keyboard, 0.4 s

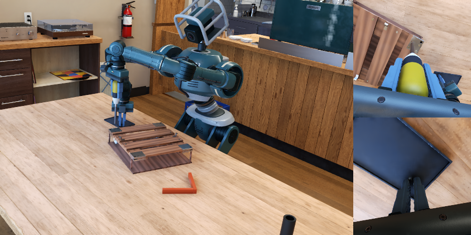R -225 787 1893, -1 100 0, 99 1 10, 8. L -224 546 1650, 0 100 1, -69 0 73, 35. Base. Camera 803, 3 36 93, 100 -8 0

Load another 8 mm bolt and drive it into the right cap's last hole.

R> d1 f2 x8 L> x35
